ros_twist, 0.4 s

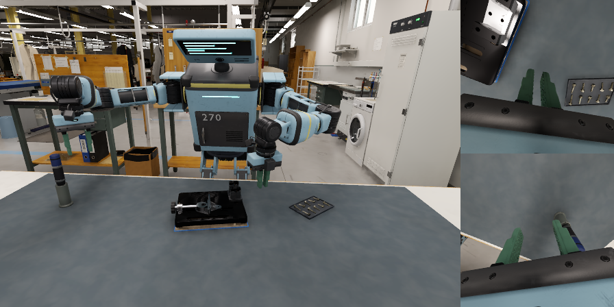R 556 -445 990, 0 0 -100, 68 -74 0, 51. L 511 187 867, -11 -2 -99, -44 90 3, 13. Base. Camera 1337 122 1271, -94 -6 -33, -7 100 1

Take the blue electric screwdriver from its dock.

right_twist: {linear: {x: -0.029, y: -0.206, z: 0.005}, angular: {x: 0.01, y: 0.00, z: 0.54}}
right_gripper: {position: 0.051}
left_twist: {linear: {x: -0.043, y: 0.221, z: -0.038}, angular: {x: 0.04, y: -0.13, z: 0.31}}
left_gripper: {position: 0.013}
cmd_vel: {linear: {x: 0.000, y: 0.000}, angular: {z: 0.000}}
